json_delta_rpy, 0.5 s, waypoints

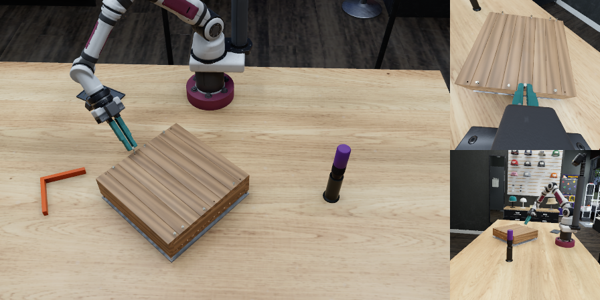R 368 -201 122, 42 50 -76, 77 -64 0, 6. Camera 1241 123 1080, -67 -4 -74, -5 100 -1

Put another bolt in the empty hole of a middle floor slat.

{"arm": {"position": {"x": 0.0, "y": -0.1, "z": -4.4}, "rotation": {"roll": 0.0, "pitch": 0.0, "yaw": -0.1}, "grip": 0.00}}
